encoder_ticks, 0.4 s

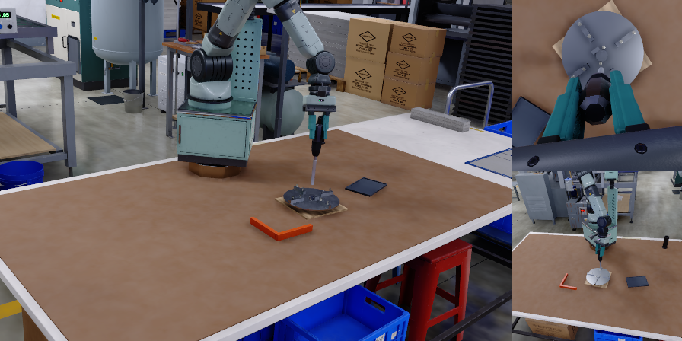R joints -38 29 34 121 -54 37 -81, 226 352 231, 27 6 -96, 23 -97 0, 29. Camera 1976 261 739, -94 -5 -35, -8 99 7
1612,2383,2431,3422,1429,2464,1128,29

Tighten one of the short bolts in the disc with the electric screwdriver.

1588,2407,2403,3429,1388,2441,1173,0
